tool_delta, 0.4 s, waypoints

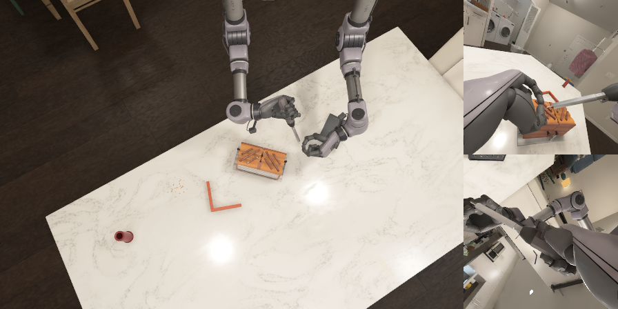R 229 998 429, 71 -37 -60, 67 11 73, 0, tips 63 97 78, 20 33 77, 5 29 63, -10 29 60, -27 40 71. L 269 1162 388, -90 39 18, 20 2 98, 0, tips 16 -39 108, 22 -54 109, 5 -44 69, -11 -41 61, -27 -39 56. Base. Camera 1358, 0 96 29, 100 0 0

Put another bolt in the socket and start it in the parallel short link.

R509483492504510500500t502498502i500500496m500501496r500501497l500500498 L500498488510503501501t500505500i500496500m500500505r500501504l500501503 B500500500
